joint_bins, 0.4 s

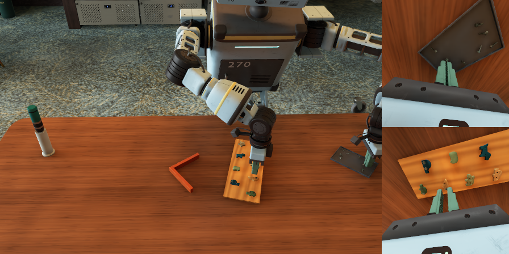R joints 126 11 -115 78 -78 69 -12, 557 -41 62, 0 0 -100, -97 26 0, 12. L joints 118 63 -110 100 -99 72 -54, 492 402 16, 1 9 -100, -100 6 0, 2. Torso joints 376. Base. Camera 1353 -278 893, -78 1 -63, 2 100 0

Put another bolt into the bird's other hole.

128 140 132 144 127 118 126 28 133 130 133 133 135 135 128 0 130 128 128 128
